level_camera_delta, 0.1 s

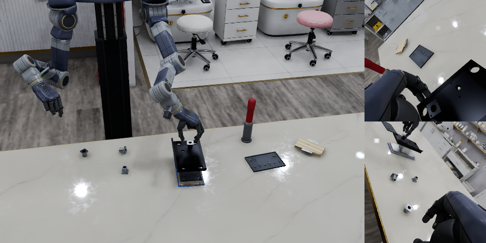R -511 987 1475, 14 98 -11, 77 -18 -61, 18, tips 15 24 125, 15 70 125, 6 44 74, -10 40 66, -21 39 59. L 51 1014 1352, 1 100 1, -100 1 -1, 39, tips 15 -20 125, 23 -74 126, 7 -74 125, -9 -40 66, -21 -39 59. Base. Camera 1149, 1 57 82, 100 -2 0

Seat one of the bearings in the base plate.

Rt500500500i501500500m500500500r500500500l500500500 L501498500500523500499t500500500i500500500m500500500r500500500l500500500 B500500500
